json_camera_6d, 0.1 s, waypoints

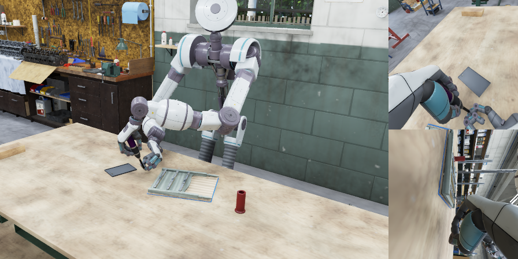R -268 210 1840, -59 69 -41, 64 10 -76, 0, tips 24 51 133, 28 66 135, 9 54 85. L -305 104 1763, 28 76 58, 89 -44 14, 23, tips 21 -30 153, 35 -72 154, 10 -75 154. Base. Camera 1608, 3 -94 -33
{"right": {"position": [-0.268, 0.210, 1.840], "rotation": [0.486, 0.716, 0.502, 0.641, 0.099, -0.761], "gripper": 0.000, "thumb": [0.024, 0.051, 0.133], "index": [0.028, 0.066, 0.135], "middle": [0.009, 0.054, 0.085]}, "left": {"position": [-0.305, 0.104, 1.763], "rotation": [-0.363, -0.474, 0.802, 0.888, -0.437, 0.144], "gripper": 0.023, "thumb": [0.021, -0.030, 0.153], "index": [0.035, -0.072, 0.154], "middle": [0.010, -0.075, 0.154]}, "base": [0.000, 0.000, 0.000]}

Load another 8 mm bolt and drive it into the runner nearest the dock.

{"right": {"position": [-0.268, 0.209, 1.839], "rotation": [0.486, 0.716, 0.502, 0.641, 0.099, -0.761], "gripper": 0.000, "thumb": [0.025, 0.057, 0.130], "index": [0.029, 0.062, 0.133], "middle": [0.009, 0.055, 0.083]}, "left": {"position": [-0.305, 0.103, 1.763], "rotation": [-0.378, -0.475, 0.795, 0.883, -0.444, 0.154], "gripper": 0.008, "thumb": [0.026, -0.066, 0.141], "index": [0.032, -0.058, 0.149], "middle": [0.007, -0.053, 0.142]}, "base": [0.000, 0.000, 0.000]}
